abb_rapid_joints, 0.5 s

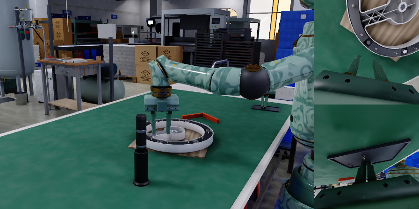R joints -36 48 41 97 142 -115 111, 231 -463 19, 7 71 -71, -99 10 0, 6. L joints 79 39 -62 64 108 -117 -9, 612 341 97, -1 1 -100, -93 -36 1, 38. Torso joints 259. Base. Camera 362 1194 417, 29 -92 -25, -95 -30 1
T_ROB_R: MoveAbsJ [-35.7,47.8,41.0,96.8,142.1,-114.9,111.1], vmax, fine, tool0;
T_ROB_R: g_MoveTo 6.1;
T_ROB_L: MoveAbsJ [79.4,38.6,-62.4,64.5,108.1,-116.9,-8.9], vmax, fine, tool0;
T_ROB_L: g_MoveTo 37.7;
Set_torso [258.7];
Set_base [0.0,0.0,0.0];

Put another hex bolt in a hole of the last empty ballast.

T_ROB_R: MoveAbsJ [-37.9,47.4,44.4,106.1,141.8,-112.9,116.1], vmax, fine, tool0;
T_ROB_R: g_MoveTo 0.0;
T_ROB_L: MoveAbsJ [79.3,38.5,-62.4,64.2,108.0,-116.8,-9.1], vmax, fine, tool0;
Set_base [0.1,0.0,0.0];
